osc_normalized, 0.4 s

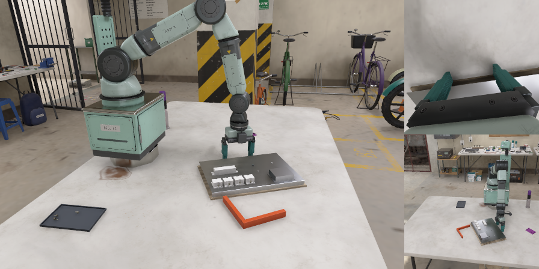R 417 54 775, -1 0 -100, 90 45 -1, 94. Camera 550 -932 1271, -25 89 -37, 97 26 -2

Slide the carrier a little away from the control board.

[0.000, 0.000, 0.000, 0.000, 0.000, 0.000, -0.99]
